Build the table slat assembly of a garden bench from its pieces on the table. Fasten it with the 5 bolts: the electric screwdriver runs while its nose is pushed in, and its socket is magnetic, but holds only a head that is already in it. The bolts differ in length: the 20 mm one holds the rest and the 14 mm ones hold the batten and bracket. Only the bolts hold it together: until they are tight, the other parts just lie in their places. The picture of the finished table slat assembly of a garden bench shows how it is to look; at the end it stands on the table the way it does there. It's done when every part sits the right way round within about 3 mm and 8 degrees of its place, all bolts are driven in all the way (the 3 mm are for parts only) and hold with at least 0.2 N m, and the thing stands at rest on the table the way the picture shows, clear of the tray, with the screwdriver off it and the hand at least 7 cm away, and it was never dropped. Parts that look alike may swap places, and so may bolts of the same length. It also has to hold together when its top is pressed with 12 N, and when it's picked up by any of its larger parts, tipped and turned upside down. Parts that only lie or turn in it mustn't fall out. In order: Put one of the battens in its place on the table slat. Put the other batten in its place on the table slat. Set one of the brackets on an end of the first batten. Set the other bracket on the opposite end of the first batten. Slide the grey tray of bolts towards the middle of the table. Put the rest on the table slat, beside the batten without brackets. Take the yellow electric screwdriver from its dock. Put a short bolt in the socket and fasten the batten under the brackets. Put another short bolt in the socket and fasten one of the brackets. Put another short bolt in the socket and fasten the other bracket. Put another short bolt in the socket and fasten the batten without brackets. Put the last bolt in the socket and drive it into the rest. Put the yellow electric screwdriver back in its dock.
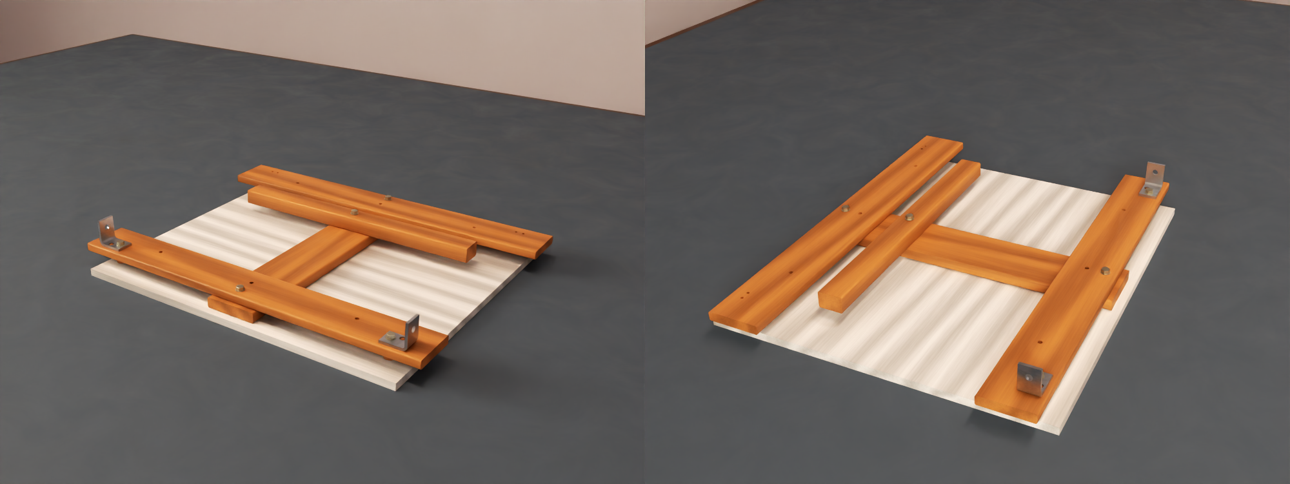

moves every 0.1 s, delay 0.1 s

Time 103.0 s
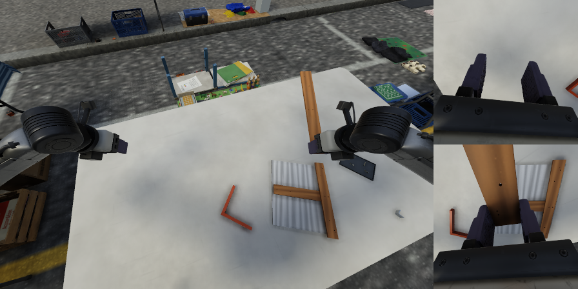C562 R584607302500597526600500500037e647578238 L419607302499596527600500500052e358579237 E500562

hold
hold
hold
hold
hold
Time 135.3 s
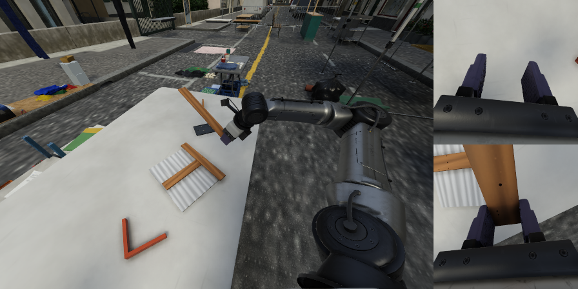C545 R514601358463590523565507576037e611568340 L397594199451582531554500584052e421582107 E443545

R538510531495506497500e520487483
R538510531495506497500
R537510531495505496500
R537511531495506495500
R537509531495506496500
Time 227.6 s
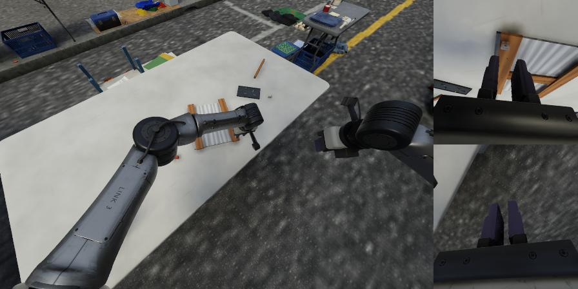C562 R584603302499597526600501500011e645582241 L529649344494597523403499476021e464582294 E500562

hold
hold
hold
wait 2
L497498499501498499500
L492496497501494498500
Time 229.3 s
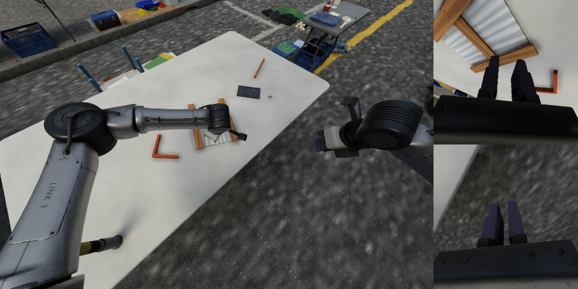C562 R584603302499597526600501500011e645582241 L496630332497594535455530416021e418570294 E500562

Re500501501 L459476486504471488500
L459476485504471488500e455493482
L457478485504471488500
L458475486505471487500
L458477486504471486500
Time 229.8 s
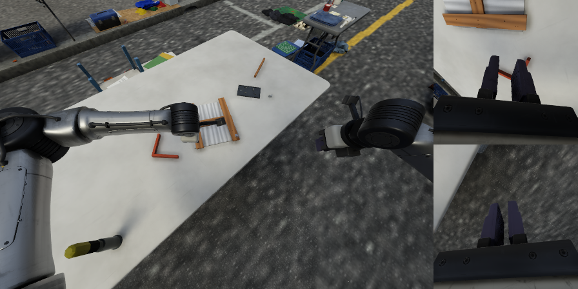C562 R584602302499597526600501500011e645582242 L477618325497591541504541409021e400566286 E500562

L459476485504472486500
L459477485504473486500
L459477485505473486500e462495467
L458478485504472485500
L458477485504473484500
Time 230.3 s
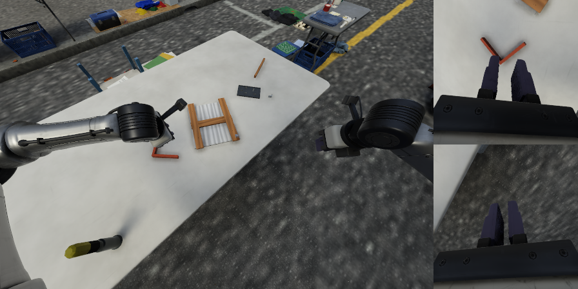C562 R584602302499597526600501500011e645582241 L455606317498588547557540428021e378565271 E500562

L458477485504473484500
L459477485504473484500
L460477485504474484500
L460477486504474483500e474496454
Re500500500 L463480487503477485500
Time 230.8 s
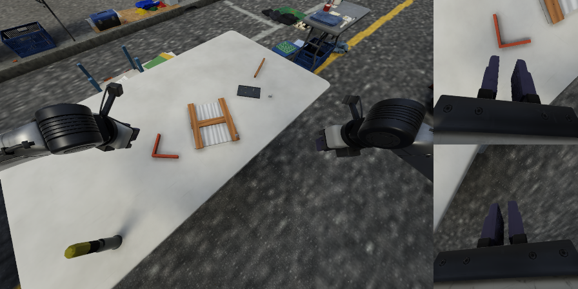C562 R584602303499597526600501500011e645581241 L432593308499584554594519472021e359564244 E500562

L468483489503480487500e484498462
L477488492502486490500
L485489496502490493500
L492496499
hold
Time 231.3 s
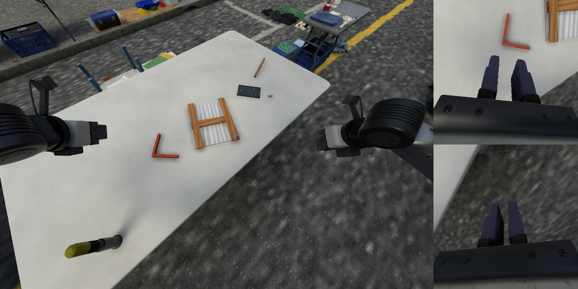C562 R584602302499597526600501500011e645582242 L420586304499582557600501499021e354564232 E500562

L500500500500500500500
hold
hold
B502501501
B506505502
B512511504
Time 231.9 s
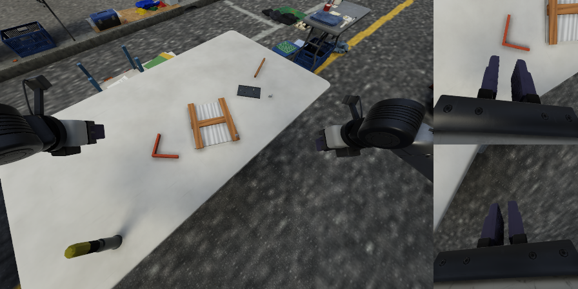C562 R584602302499597526600500500011e645582241 L419585304499582558600500501021e354564231 E500562

L498499501 B519517507
B525522509
B531527511
B537531513
B542535516
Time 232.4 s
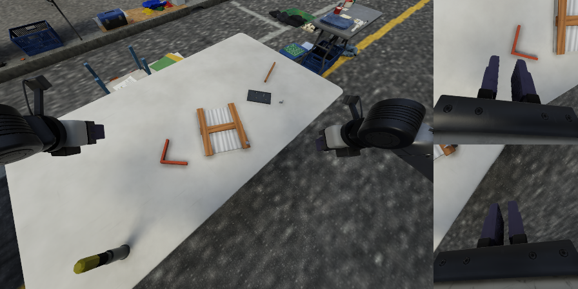C562 R584602302499597526600500500011e647582239 L419586304499582558600500501021e355564230 E500562

B546539517
B551541518
B554542519
B557544520
B559544520
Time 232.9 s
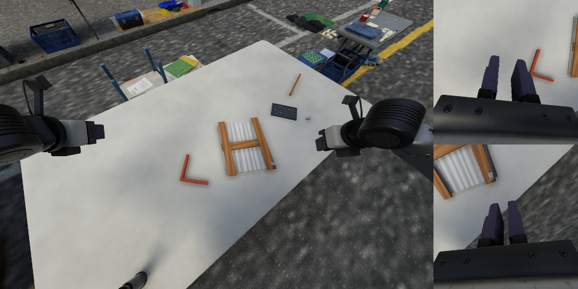C562 R584602302499597526600500500011e648582238 L419585304499582558600500501021e356564229 E500562

B560543520
B560542520
B560540520
B558538519
B555536518
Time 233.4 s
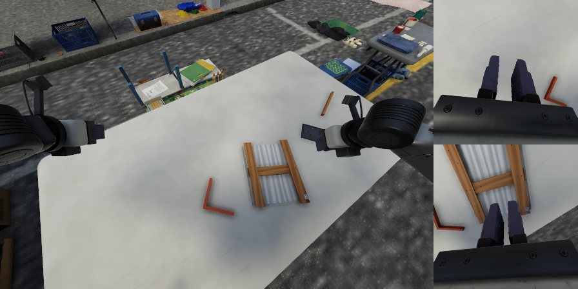C562 R584602303499597526600501500011e647582237 L419585304499582558600500501021e356564229 E500562

B552532517
B548528516
B542524514
B536521511
B529517509
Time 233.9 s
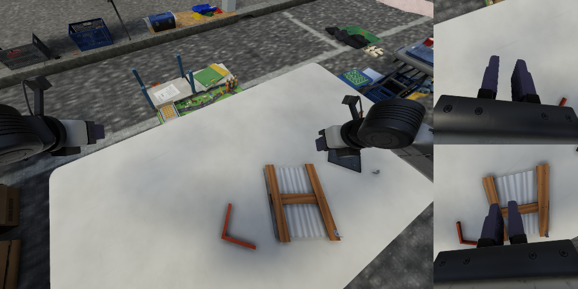C562 R584602303499597526600501500011e646582239 L419585304499582558600500501021e355564230 E500562

B522512507
B515508505
B508504503
hold
hold
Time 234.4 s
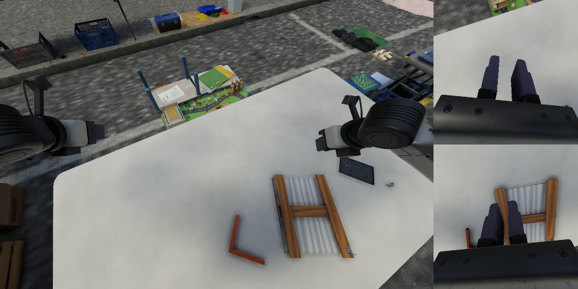C562 R584602303499597526600501500011e645582241 L419585304499582558600500501021e354564231 E500562

hold
hold
hold
hold
hold
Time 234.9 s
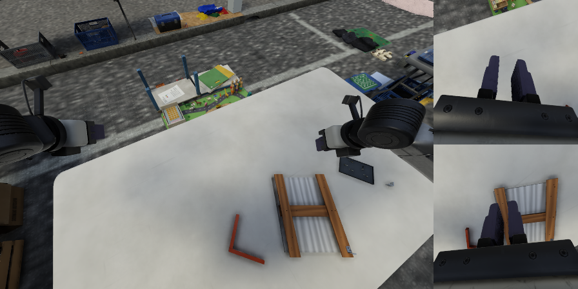C562 R584602302499597526600501500011e645582242 L419585304499582558600500501021e354564231 E500562

hold
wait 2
R500501500 L500501500
R500505500e500505500 L500505500
R500513500e500513500 L500513500e500513500
R500521500e500521500 L500521500e500522500
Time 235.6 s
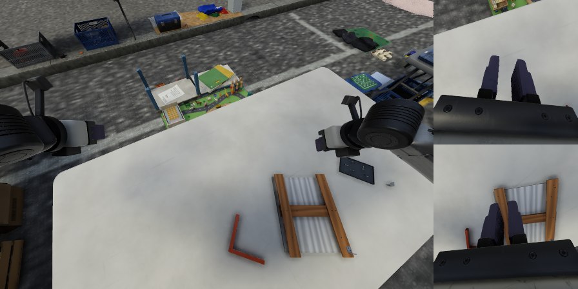C562 R584603303499597526600501500011e645581241 L419586304499582558600500501021e354563231 E500562

R500526500e500527500 L500526500e500527500
R500530500e500531500 L500530500e500531500
R500532500e500533500 L500532500e500533500
R500532500e501533501 L500532500e500533500
R500530500e501531501 L500530500e500530500
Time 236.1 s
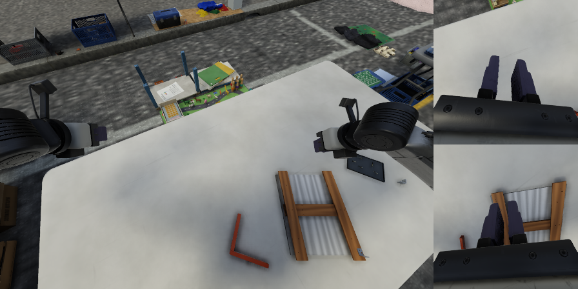C562 R584605303499597526600501500011e645583241 L419588304499582558600500501021e354565231 E500562

R500525500e501526502 L500525500e500525499
R500518500e502519502 L500518500e500519499
R500510500 L500510500
hold
hold
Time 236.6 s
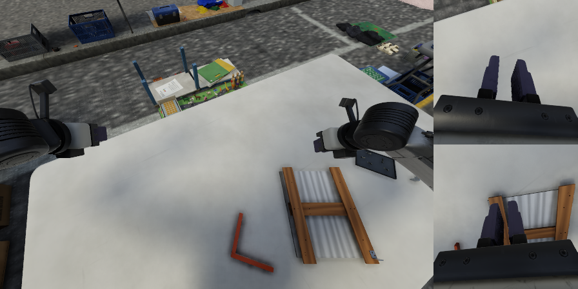C562 R584605303499597526600500500011e645584241 L419588304499582558600500501021e354566231 E500562

hold
hold
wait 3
R503501499
R508501499500502500505
R517503498499504501500
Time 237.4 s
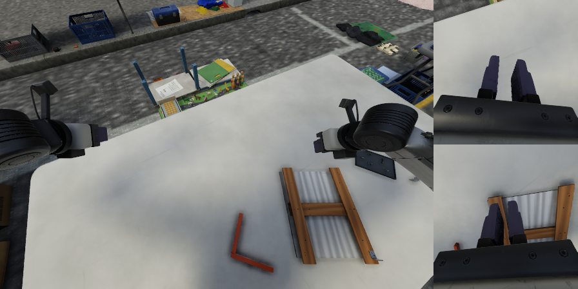C562 R585605302500597526600500500011e646584240 L419588304499582558600500501021e354566231 E500562

R526505498498505502503
R536506497497507502500
R543507496497508502500
R548509494497509502500
R549510494497510502503
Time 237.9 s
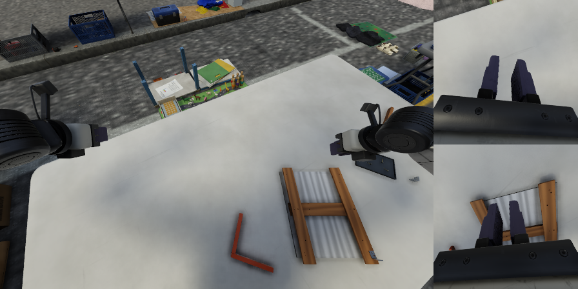C562 R601608301499598522599504488014e650580229 L419588304499582558600500501021e354566231 E500562

R549511494497511502500
R549511495497510502505
R549511495497510501500
R550511495497510501500
R550511495497510501500
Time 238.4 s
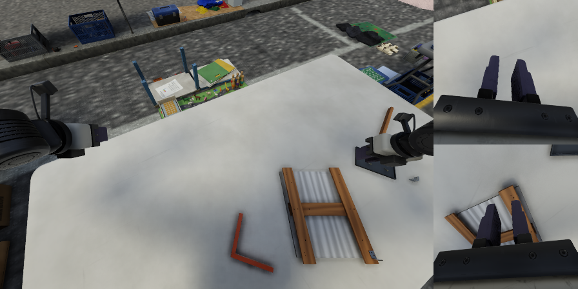C562 R627614298499599516595506470019e654571214 L419588304499582558600500501021e354566231 E500562

R550512494497510501503
R549512495497510501500
R549513495497510501500
R549513496497510501500
R549513496497511501504
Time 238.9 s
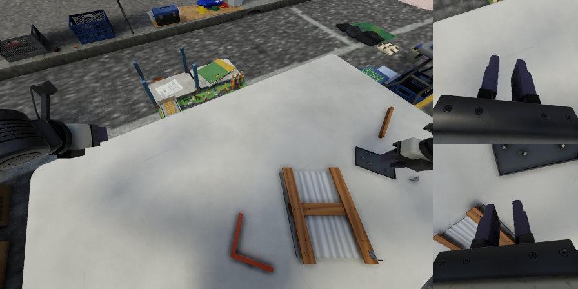C562 R656621295499599510587506452022e654567209 L419588304499582558600500501021e354566231 E500562

R549513495497511500500
R549513495497510500500
R549513495497510500500
R549514495497510500503
R548515496497510500500
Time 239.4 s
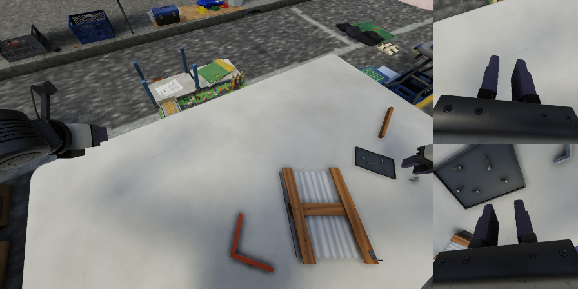C562 R679627293499600506578504437028e654571212 L419588304499582558600500501021e354566231 E500562

R547515497497510500500
R542513497497509499500
R535511497498507499500
R526508498498505499500
R518506499499504499500
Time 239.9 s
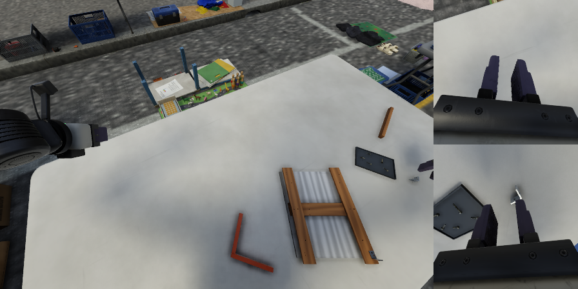C562 R700634291499600501567502426029e651581225 L419588304499582558600500501021e354566231 E500562

R509503500499502499500
hold
R500500501
R500500501500500500500
hold
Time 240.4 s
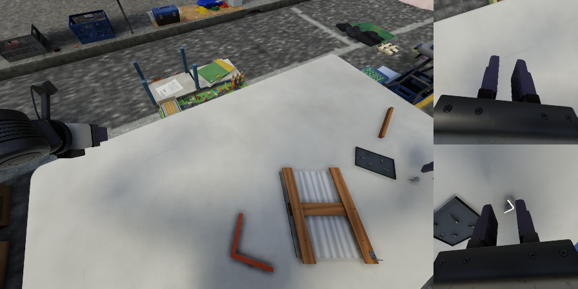C562 R704635291500600500565500424029e649583230 L419588304499582558600500501021e354566231 E500562

hold
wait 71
R500500500500500500503
R500502500500497500500
R501505501500492500488
R501509501500485500500e499500504
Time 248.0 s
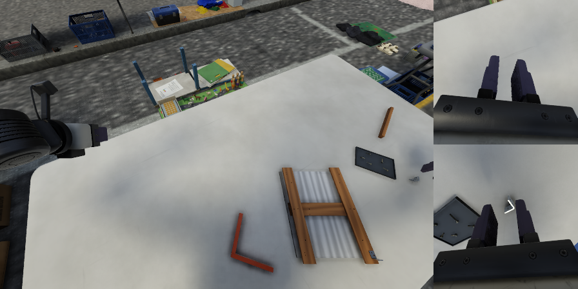C562 R704635291500600500566500425030e649583230 L419588304499582558600500501021e354566231 E500562

R502513501500478500480
R502516501500478500500
R501518502500481500500
R500516501500488500500
R500513501500494500500
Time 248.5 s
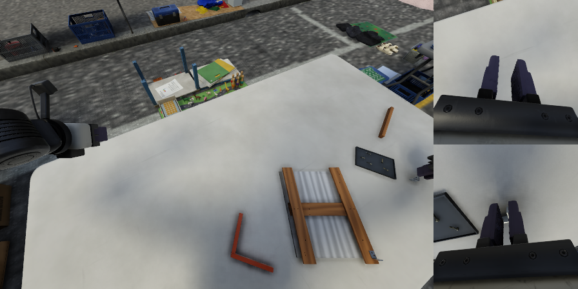C562 R705642291500600500587500451012e648585234 L419588304499582558600500501021e354566231 E500562

R501508500
R500504501500500499488
R500501500
R500501500500500500500
hold
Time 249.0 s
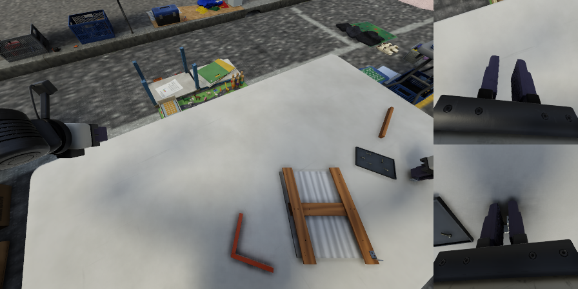C562 R705646292500600500589500455007e647587235 L419588304499582558600500501021e354566231 E500562

hold
R500500500
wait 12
R500497500 L500497500
R500490500e500490500 L500490500e500489500
R500481500e500480501 L500481500e500480500
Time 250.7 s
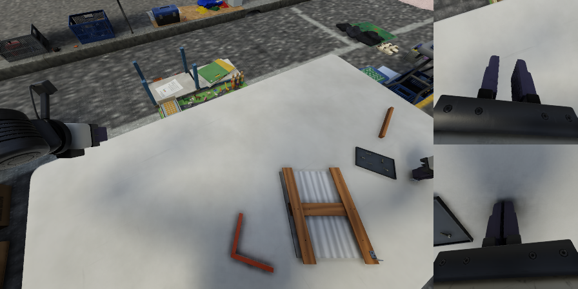C562 R705646292500600500589500455002e647587235 L419588304499582558600500501021e354566231 E500562

R500475501e499474501 L500475500e500473499
R500475501e499474501 L500475500e500473499
R500477500e499476500 L500476500e500476500
R500483499e499482500 L500483500e500482500
R500492500 L500492500
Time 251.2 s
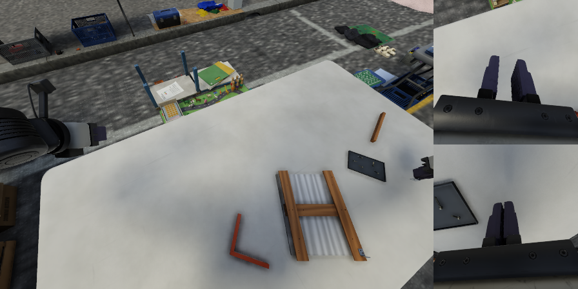C562 R705646292500600500589500455002e647586235 L419588304499582558600500501021e354565231 E500562

R500498500
hold
hold
hold
hold
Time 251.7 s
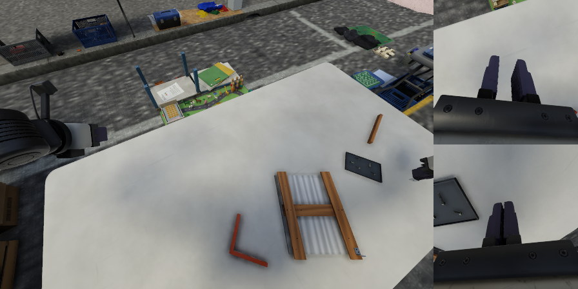C562 R705646292500600500589500455002e647587236 L419588304499582558600500501021e354566231 E500562

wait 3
R499499500 L501500500500501500500
R495499501 L506501501500504501500
R488498503500499501500 L512503503500509502500
R478496505500498502500 L522506505499516504500
R469493507499497504500 L532508507499523506500
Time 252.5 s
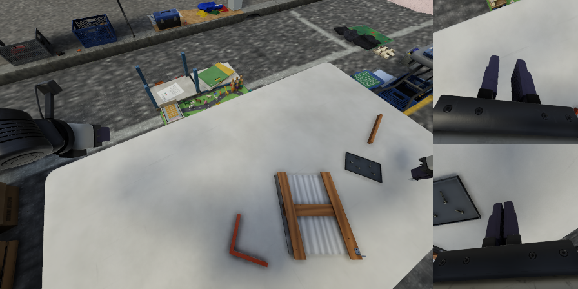C562 R703646292500600500590500456002e648587233 L421589304502582558600502495021e354567233 E500562

R459492509499496505500 L542511509500529508500
R452491511499495505500 L549513510502534509500
R448491511499495505500 L552513510504536509500
R448491511499495506500 L552513509505537508500e520503535
R448491511499495506500 L551511508506536508500
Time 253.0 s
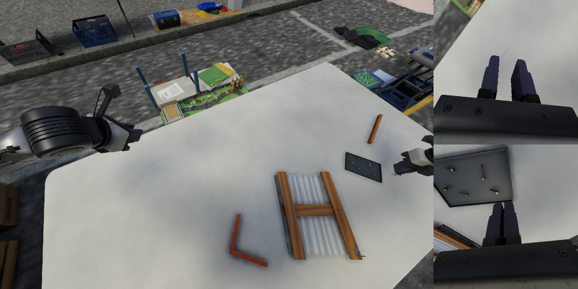C562 R681642297493600498592505462002e651583224 L443595309519582553582516446021e361569249 E500562

R449491512499495506500 L551510508508535507504
R449492512499495506500 L550511507509533506500
R449491512499495506500 L549511506510531505500
R448492512499495506500 L548511505512531504500
R448492512499495506500 L547511504513530504500e525506524
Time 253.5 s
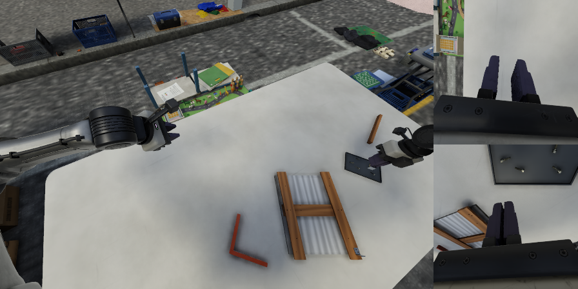C562 R655638302484599495595514470002e651583224 L469601313540579546534534412024e374572266 E500562

R448492511499495506500 L547511504514529504497
R448492512500496506500 L547509504515528503500
R448493512500496506500 L547511503516528503500
R448491511500495506500 L547510502518528502500
R449492511500495505500 L547510501519527502500
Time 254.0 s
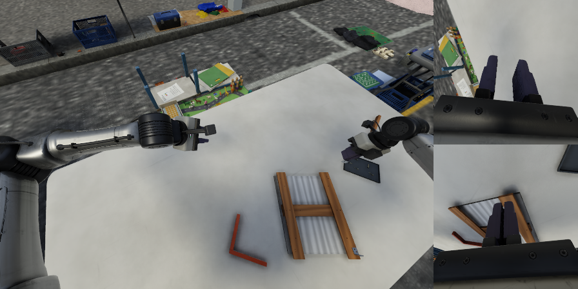C562 R628635308475597493595523478002e648588230 L494608315557572540484557419024e388578278 E500562

R449492511499495505500 L548509501520526501500
R449492511499496506500e490510523 L548509500521525501500e532504518
R448492512500496506500 L547509499521523500500
R449493512501495506500 L541508499519520500500
R450493511500495506500 L533506499516516500500
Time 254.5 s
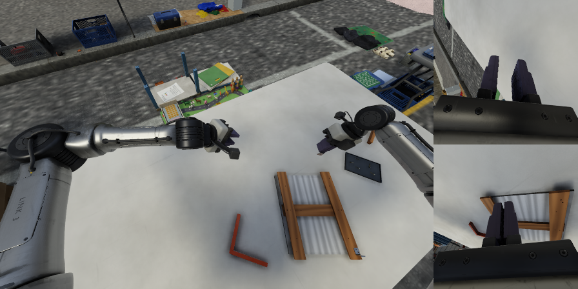C562 R599629315466593489594533487002e641593244 L522612315574559532452580464022e408580289 E500562

R449493511500496506500 L522505500512511500500
R449492511500496505500 L514503500508507500500
R449493511501496505500 L506501500
R449493511501495506500
R448493512501495506500
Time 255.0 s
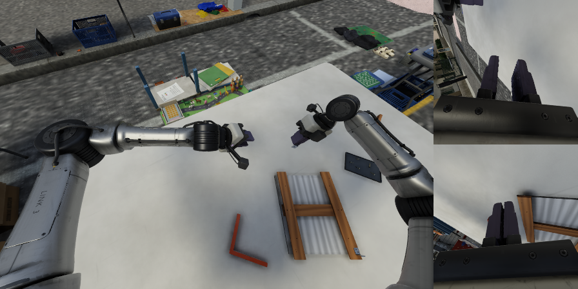C562 R572625320458590487591541494002e630599258 L531613315578555530447584484022e413581291 E500562

R449493511501496506500
R449493511501496506500e473505526
R452493510501496506500
R457494509501497505500
R465496508501498504500
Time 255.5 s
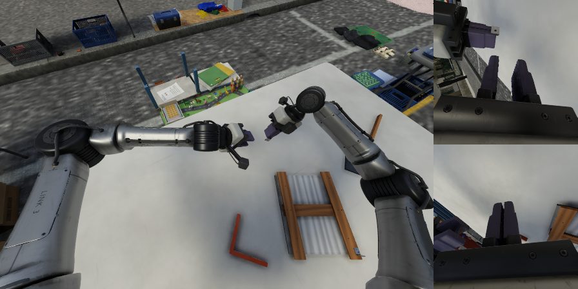C562 R547621326450585484586551502002e616602271 L530613315578555530447584484022e413581291 E500562

R475498505500498503500
R485498503
R494499502
hold
R500500500
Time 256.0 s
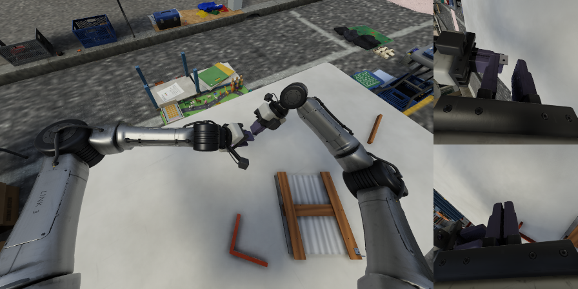C562 R537621328448584483584554504002e611603274 L530613315578555530447584484022e413581291 E500562

hold
hold
B500500496
B500500489
B501501479
B502501468
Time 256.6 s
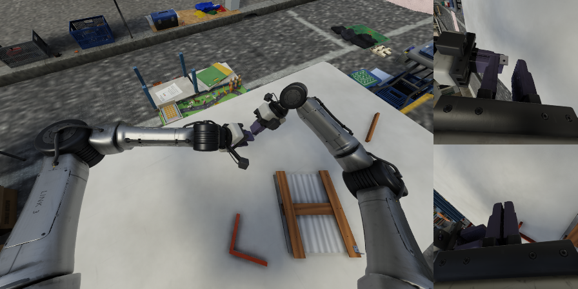C562 R537621328448584483584554504002e611603275 L530613315578555530447584484022e412581290 E500562

B502501458
B502502450
B503502442
B504502435
B504503429
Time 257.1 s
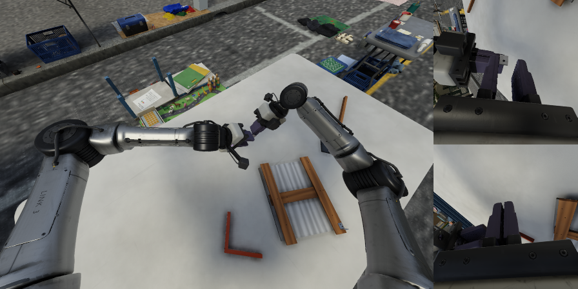C562 R537621328448583483584554504002e610603277 L530613315578555530447583484022e411581289 E500562

B503503424
B503503420
B504504417
B504504415
B503504415
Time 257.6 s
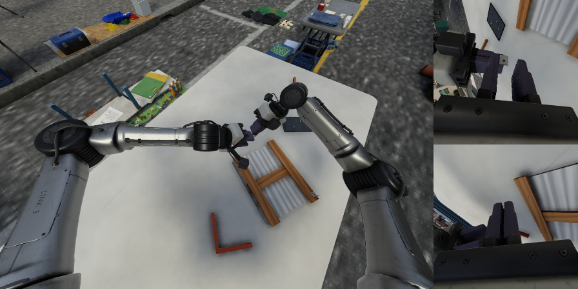C562 R537620328448584483584554504002e611603274 L530613315578555530447584484022e413581291 E500562

B503504416
B503505418
B502505422
B501504427
B501504433
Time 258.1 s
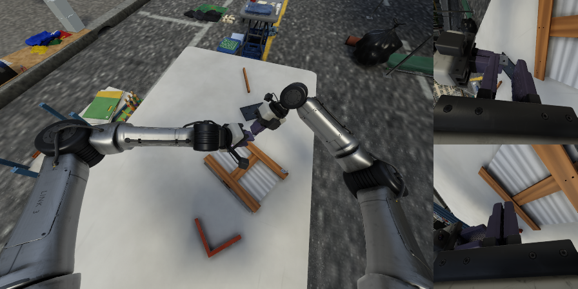C562 R537620328448584483584554504002e609603277 L530613315578555530447584484022e411581289 E500562

B501503439
B501503447
B501503455
B500502464
B500501474
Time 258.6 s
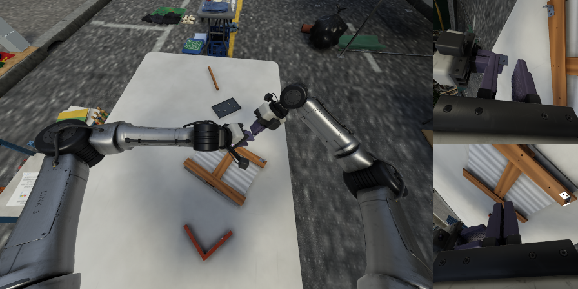C562 R537620328448584483584554504002e610603276 L530613315578555530447584484022e412581290 E500562

B500501484
hold
hold
hold
hold
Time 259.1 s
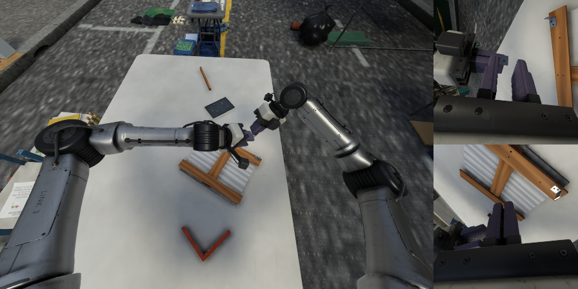C562 R537621328448583483584554504002e611603274 L530613315578555530447584484022e413581291 E500562

hold
hold
hold
hold
hold
hold
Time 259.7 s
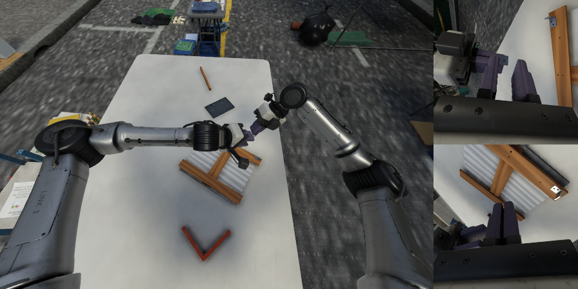C562 R537620328448584483584554504002e611603274 L530613315578555530447584484022e413581291 E500562

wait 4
L501501501
L504502501
L507505502
L510507504
L512508505
L513509505
